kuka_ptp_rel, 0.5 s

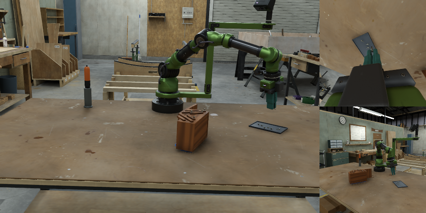R joints -34 51 27 57 -35 88 -9, 350 437 129, -15 15 -98, 58 -78 -21, 6. Camera 1688 -30 473, -97 -1 -26, -1 100 3

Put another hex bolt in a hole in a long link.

PTP_REL {A1 9.72, A2 -12.11, A3 -5.29, A4 9.85, A5 8.06, A6 -2.11, A7 20.99}
GRIP(0.0)
